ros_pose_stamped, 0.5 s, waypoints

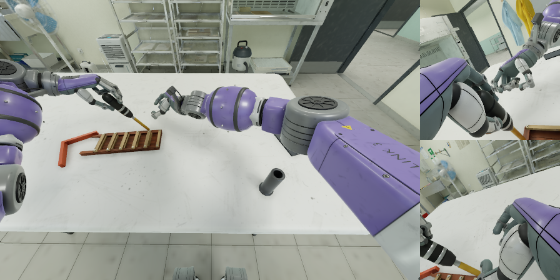R 627 223 894, -9 87 -48, 99 10 0, 29, tips 16 16 107, 16 77 107, 7 43 74, -10 40 66. L 597 332 945, 12 -47 -87, -55 70 -46, 22, tips 15 -25 124, 24 -63 125, 6 -62 126, -10 -43 56. Base. Head 0 50. Camera 183 0 1237, 64 0 -77, 0 -100 0
right_pose: {position: {x: 0.6266, y: 0.2233, z: 0.8941}, orientation: {x: -0.577, y: -0.639, z: -0.340, w: 0.377}}
right_gripper: {position: 0.0287}
right_thumb: {thumb_x: 0.0163, thumb_y: 0.0165, thumb_z: 0.1068}
right_index: {index_x: 0.0164, index_y: 0.0768, index_z: 0.1073}
right_middle: {middle_x: 0.0065, middle_y: 0.0434, middle_z: 0.0739}
right_ring: {ring_x: -0.0101, ring_y: 0.0403, ring_z: 0.0659}
left_pose: {position: {x: 0.5965, y: 0.3319, z: 0.9452}, orientation: {x: 0.293, y: -0.922, z: 0.252, w: 0.015}}
left_gripper: {position: 0.0219}
left_thumb: {thumb_x: 0.0148, thumb_y: -0.0254, thumb_z: 0.1242}
left_index: {index_x: 0.0240, index_y: -0.0626, index_z: 0.1252}
left_middle: {middle_x: 0.0062, middle_y: -0.0619, middle_z: 0.1259}
left_ring: {ring_x: -0.0098, ring_y: -0.0431, ring_z: 0.0556}
base: {forward: 0.0000, left: 0.0000, turn_left: 0.000}
head: {pan: 0.000, tilt: 0.873}

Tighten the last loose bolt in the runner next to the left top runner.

right_pose: {position: {x: 0.6261, y: 0.2235, z: 0.8941}, orientation: {x: -0.576, y: -0.640, z: -0.340, w: 0.378}}
right_gripper: {position: 0.0284}
right_thumb: {thumb_x: 0.0164, thumb_y: 0.0167, thumb_z: 0.1069}
right_index: {index_x: 0.0167, index_y: 0.0765, index_z: 0.1074}
right_middle: {middle_x: 0.0065, middle_y: 0.0436, middle_z: 0.0737}
right_ring: {ring_x: -0.0101, ring_y: 0.0403, ring_z: 0.0660}
left_pose: {position: {x: 0.5776, y: 0.3089, z: 0.9615}, orientation: {x: 0.280, y: -0.941, z: 0.188, w: 0.020}}
left_gripper: {position: 0.0074}
left_thumb: {thumb_x: 0.0156, thumb_y: -0.0474, thumb_z: 0.1173}
left_index: {index_x: 0.0228, index_y: -0.0541, index_z: 0.1228}
left_middle: {middle_x: 0.0060, middle_y: -0.0508, middle_z: 0.1214}
left_ring: {ring_x: -0.0098, ring_y: -0.0431, ring_z: 0.0557}
base: {forward: 0.0000, left: 0.0001, turn_left: 0.000}
